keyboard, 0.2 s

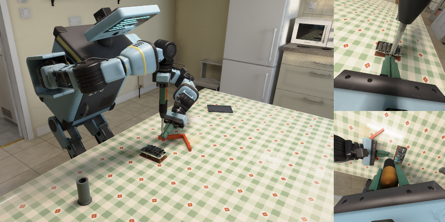R -4 421 1047, 0 100 0, -10 0 -99, 34. L 3 600 1057, -47 49 -73, -84 0 54, 2. Base. Camera 1429, 1 41 91, 100 -3 0

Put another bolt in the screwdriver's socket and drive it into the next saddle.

R> x34 L> r1 x1
